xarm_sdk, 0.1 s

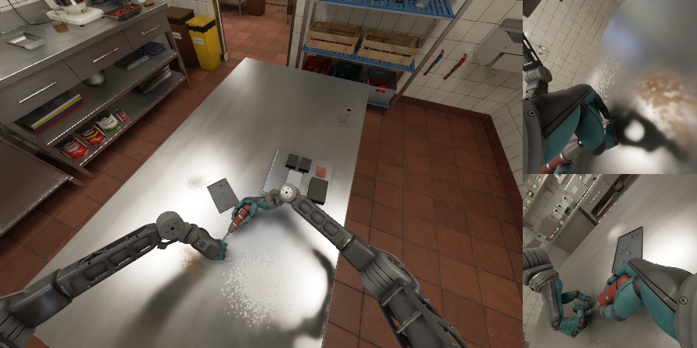R 426 92 808, -75 59 -30, 66 65 -37, 27, tips 15 26 124, 24 67 125, 6 68 125, -11 43 56. L 339 163 761, 25 -23 -94, 66 75 -2, 4, tips 17 -33 107, 18 -61 108, 7 -44 74, -10 -40 66. Base. Head 1 58. Camera 228 1 1477, 52 1 -85, 1 -100 0
right.set_servo_cartesian([426.3, 91.7, 808.4, -128.8, -61.6, 86.8])
right.set_gripper_position(239)
right.move_thumb(15.2, 25.9, 124.4)
right.move_index(23.9, 67.4, 125.2)
right.move_middle(6.4, 68.5, 125.5)
right.move_ring(-10.5, 43.0, 55.7)
left.set_servo_cartesian([338.7, 162.9, 760.7, -179.1, 19.9, 139.3])
left.set_gripper_position(34)
left.move_thumb(17.3, -33.4, 106.6)
left.move_index(18.0, -60.7, 108.0)
left.move_middle(6.7, -43.7, 74.0)
left.move_ring(-10.0, -40.2, 65.9)
base.move(0.0, 0.0, 0.0)
head.move(0.7, 58.4)

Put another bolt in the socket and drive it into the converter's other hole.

right.set_servo_cartesian([426.7, 91.7, 809.1, -128.8, -61.6, 86.8])
right.set_gripper_position(102)
right.move_thumb(19.9, 57.1, 113.3)
right.move_index(21.4, 51.0, 119.8)
right.move_middle(5.4, 54.0, 119.7)
right.move_ring(-10.5, 42.9, 55.7)
left.set_servo_cartesian([338.9, 162.9, 760.7, -179.0, 19.8, 139.3])
left.set_gripper_position(35)
left.move_thumb(17.6, -32.9, 106.2)
left.move_index(17.9, -60.9, 107.7)
left.move_middle(6.7, -43.8, 74.2)
left.move_ring(-10.0, -40.2, 65.3)
base.move(0.1, 0.0, 0.0)
head.move(0.8, 58.5)
